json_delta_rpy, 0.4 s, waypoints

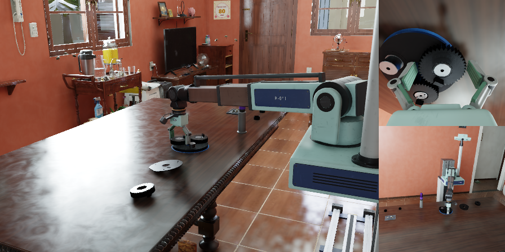R 745 -286 19, 0 0 -100, 94 -33 0, 96. Base. Camera -28 1194 578, 42 -86 -28, -90 -43 -2

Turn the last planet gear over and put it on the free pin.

{"arm": {"position": {"x": -1.9, "y": 7.7, "z": 27.1}, "rotation": {"roll": -0.3, "pitch": 0.1, "yaw": 0.0}}}
